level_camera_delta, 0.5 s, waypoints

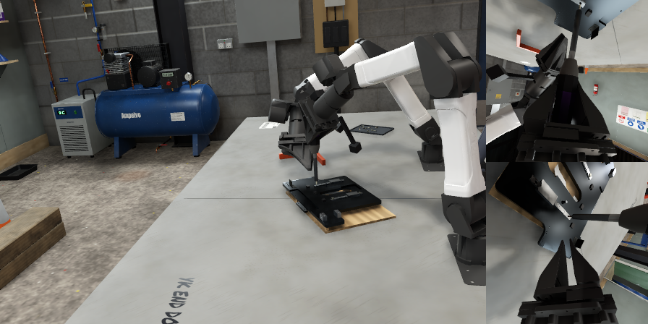R 149 474 1308, -19 71 -67, -27 -70 -66, 11. L 158 377 1253, -43 61 67, -84 0 -54, 30. Camera 540, -3 32 95, 100 10 0

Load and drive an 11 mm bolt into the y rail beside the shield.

R501500500500499499500 L500503500499500500490
